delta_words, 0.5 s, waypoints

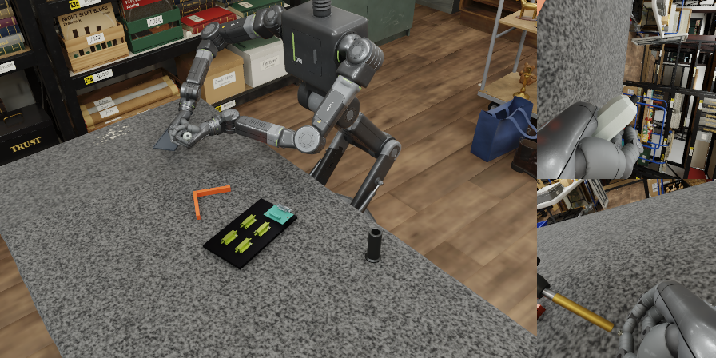R -377 1092 1639, 38 65 -66, -91 14 -39, 0, tips 18 40 106, 19 52 108, 7 45 63, -10 43 56, -22 42 51. L -390 937 1505, -91 -42 1, 28 -59 76, 0, tips 34 -65 102, 20 -41 64, 6 -39 65, -10 -35 60, -22 -33 57. Base. Camera 1155, -3 61 79, 100 5 0

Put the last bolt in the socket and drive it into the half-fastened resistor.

R left 2 up 2 near 1 tipnear 1 cw 3 tipleft 4 open 1t502513492i503488492m500500501r500500500l501499501 L up 1 tipaway 0t500500500i500493493m500492495r499492495l500494491 B500500500
